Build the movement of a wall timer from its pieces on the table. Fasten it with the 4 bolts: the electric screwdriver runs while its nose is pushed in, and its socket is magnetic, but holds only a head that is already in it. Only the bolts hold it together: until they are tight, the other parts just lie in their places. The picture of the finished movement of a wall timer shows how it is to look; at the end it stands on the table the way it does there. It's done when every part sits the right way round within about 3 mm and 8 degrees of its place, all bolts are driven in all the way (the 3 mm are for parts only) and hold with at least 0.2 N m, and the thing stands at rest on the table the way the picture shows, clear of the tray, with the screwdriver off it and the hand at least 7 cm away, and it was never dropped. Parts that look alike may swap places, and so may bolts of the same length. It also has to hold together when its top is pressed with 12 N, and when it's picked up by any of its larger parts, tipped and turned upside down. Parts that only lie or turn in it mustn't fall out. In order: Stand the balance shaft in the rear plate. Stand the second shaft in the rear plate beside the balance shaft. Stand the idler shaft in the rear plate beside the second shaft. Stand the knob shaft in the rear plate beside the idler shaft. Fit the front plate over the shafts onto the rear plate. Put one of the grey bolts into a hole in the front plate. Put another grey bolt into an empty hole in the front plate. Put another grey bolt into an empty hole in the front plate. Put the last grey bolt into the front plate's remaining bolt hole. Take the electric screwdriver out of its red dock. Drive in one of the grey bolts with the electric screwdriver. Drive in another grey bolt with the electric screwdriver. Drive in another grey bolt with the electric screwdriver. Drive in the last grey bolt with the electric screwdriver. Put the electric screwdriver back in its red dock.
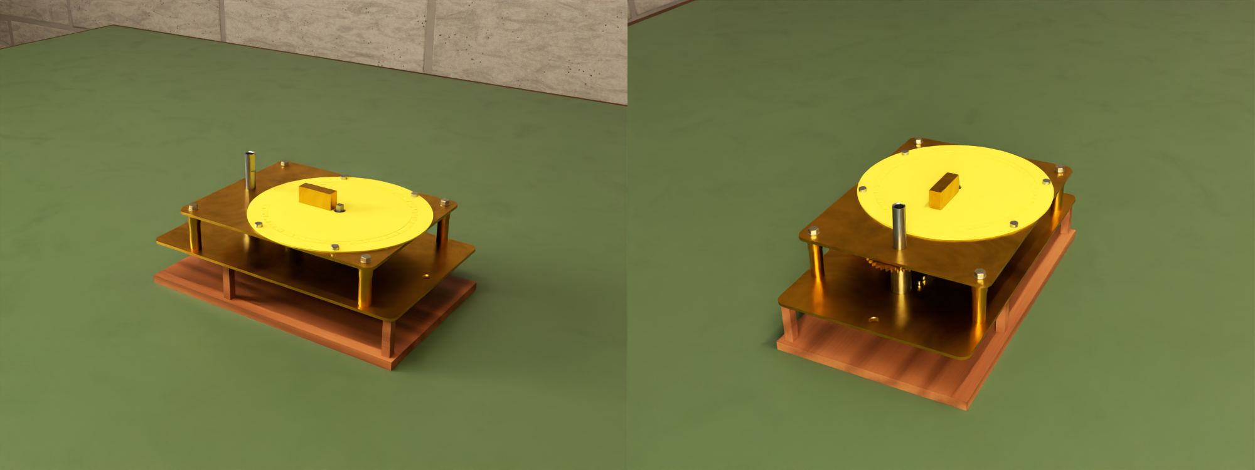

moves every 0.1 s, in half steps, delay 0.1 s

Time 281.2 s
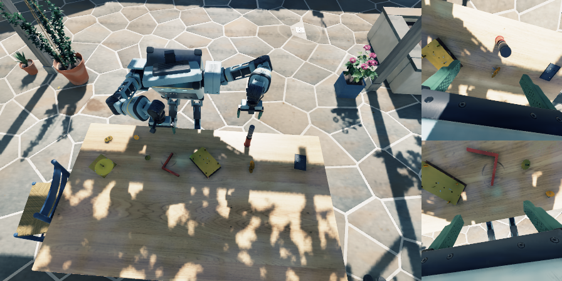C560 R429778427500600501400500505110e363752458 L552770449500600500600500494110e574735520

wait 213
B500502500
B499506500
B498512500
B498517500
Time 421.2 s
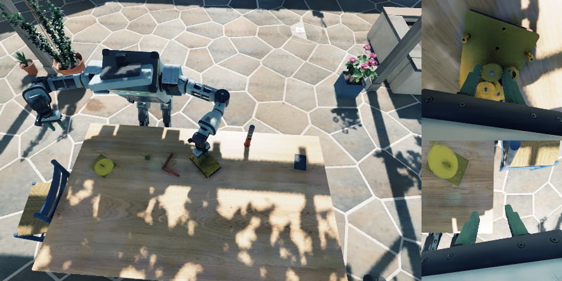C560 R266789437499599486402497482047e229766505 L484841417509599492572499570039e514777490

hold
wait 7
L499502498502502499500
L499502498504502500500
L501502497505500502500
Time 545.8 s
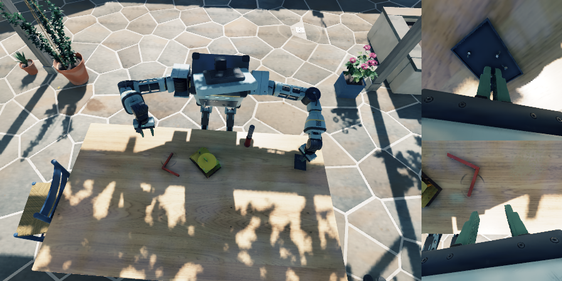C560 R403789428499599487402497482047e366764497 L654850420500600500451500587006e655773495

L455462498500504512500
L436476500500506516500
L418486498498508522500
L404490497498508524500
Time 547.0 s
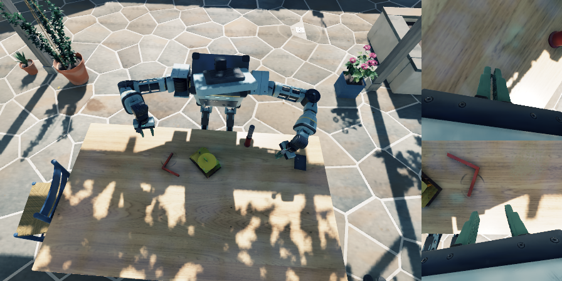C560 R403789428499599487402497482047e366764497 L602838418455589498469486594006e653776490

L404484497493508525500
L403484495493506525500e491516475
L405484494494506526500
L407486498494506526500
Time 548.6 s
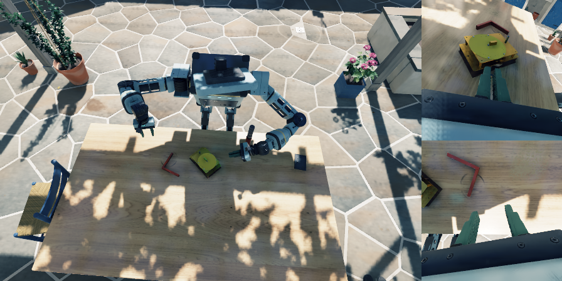C560 R403789428499599487402497482047e366764497 L522826415407536496494496600006e632805464

L438502501494502517500
L457516501495500512500
L472526500496500509500
L486532499
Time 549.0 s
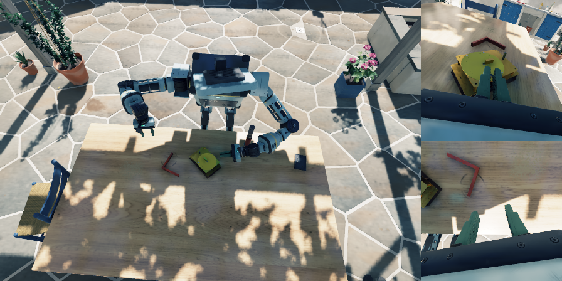C560 R403789428499599486402497482047e366764497 L509828415403525496495499600006e625814462

L496530500
L500520500
L500514500
hold
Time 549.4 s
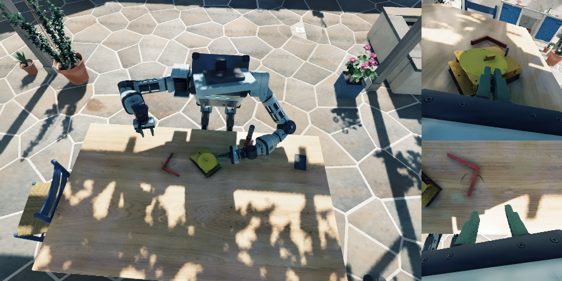C560 R403789428499599487402497482047e366764497 L508833414403523496495500600006e623817463

hold
L500500500
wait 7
L499500498
L499500494
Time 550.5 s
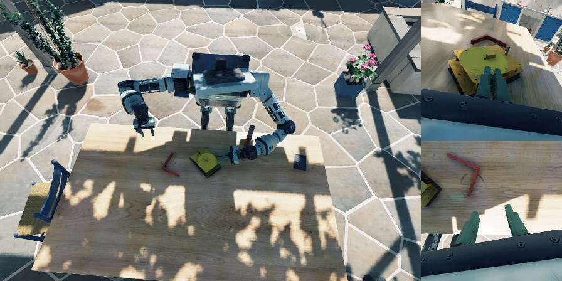C560 R403789428499599487402497482047e366764497 L508834414403524496495500600006e623817463

L498502485
L498502480502500499500
L498504480
L498506480
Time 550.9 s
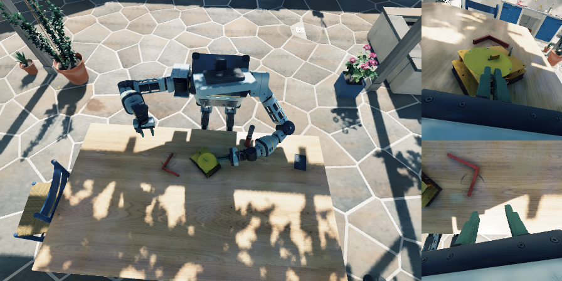C560 R403789428499599487402497482047e366764497 L508834411403524496496499600006e621818462

L499506487
L501504493499500498500
hold
L499502498
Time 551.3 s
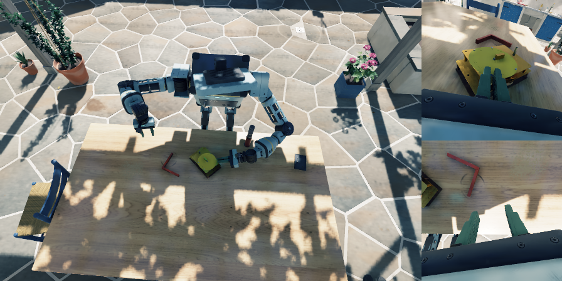C560 R403789428499599487402497482047e366764497 L508835409403525496496500600006e620818461

hold
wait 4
L500502500
hold
L499502498
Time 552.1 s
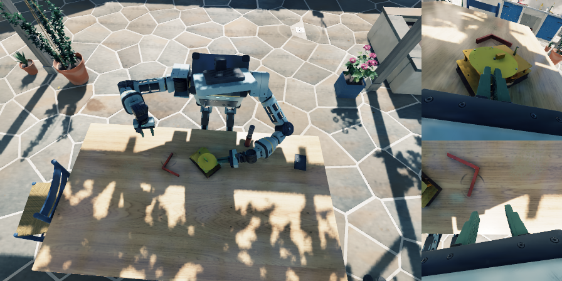C560 R403789428499599487402497482047e366764497 L508836408403525496496500600006e620818461

L499504498
hold
L500504500
hold
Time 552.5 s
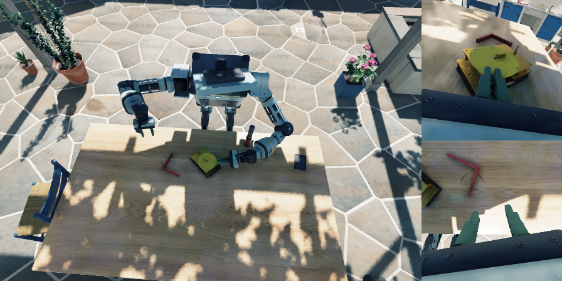C560 R403789428499599487402497482047e366764497 L508836408403525496496500600006e619819461

L502504499
hold
L500500500
hold
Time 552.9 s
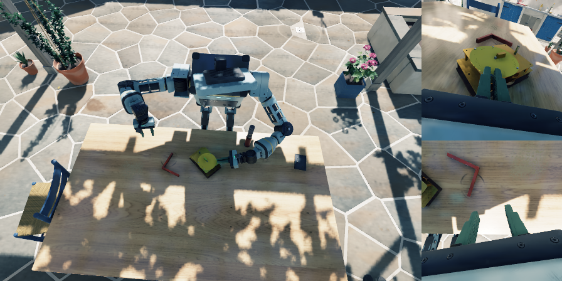C560 R403789428499599486402497482047e366764497 L508836408403524496496500600006e619819461

hold
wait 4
L502502499
hold
hold
